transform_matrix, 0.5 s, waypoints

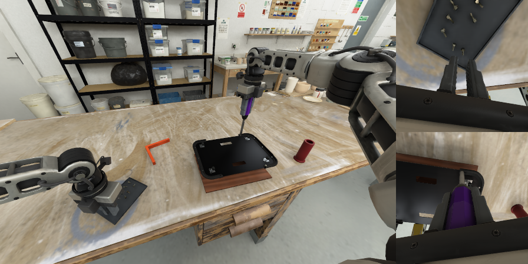R 556 -412 215, 0 0 -100, 26 -97 0, 29. L 409 154 39, 0 1 -100, -43 -90 -1, 15. Base. Head -20 35. Camera 122 -30 482, 77 -28 -57, -34 -94 0
right matrix: 0.965 0.262 -0.001 0.556 0.262 -0.965 0.003 -0.412 0.000 -0.003 -1.000 0.215; gripper: 0.029
left matrix: 0.905 -0.426 0.001 0.409 -0.426 -0.905 0.006 0.154 -0.002 -0.006 -1.000 0.039; gripper: 0.015
base: 0.000 0.000 0.000
head: -0.351 0.612

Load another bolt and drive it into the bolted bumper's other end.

right matrix: 0.965 0.262 -0.002 0.556 0.262 -0.965 0.005 -0.412 -0.001 -0.005 -1.000 0.211; gripper: 0.000
left matrix: 0.905 -0.426 0.000 0.410 -0.426 -0.905 0.007 0.154 -0.003 -0.006 -1.000 0.039
head: -0.349 0.612
